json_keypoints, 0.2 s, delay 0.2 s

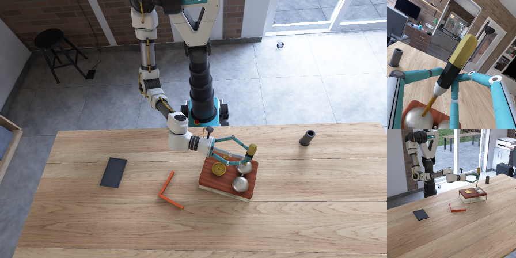R 606 202 976, 25 97 -6, 97 -25 0, 18, tips 0 -24 198, 4 10 195, -3 10 195. Base. Camera 951 65 1808, -49 -9 -86, -2 100 -9
{"arm": {"points": [575.6, 86.0, 983.4, 587.5, 206.7, 976.3, 624.3, 197.1, 976.4], "thumb": [0.0, -24.2, 198.2], "index": [3.8, 10.4, 194.8], "middle": [-3.4, 10.4, 194.8]}, "base": [0.0, 0.0, 0.000]}

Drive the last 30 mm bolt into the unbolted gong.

{"arm": {"points": [575.5, 85.7, 980.7, 587.2, 206.5, 973.0, 624.6, 196.7, 973.2], "thumb": [0.0, 7.8, 186.5], "index": [-17.1, -9.6, 181.8], "middle": [16.6, -9.6, 182.8]}, "base": [0.0, -0.1, 0.000]}
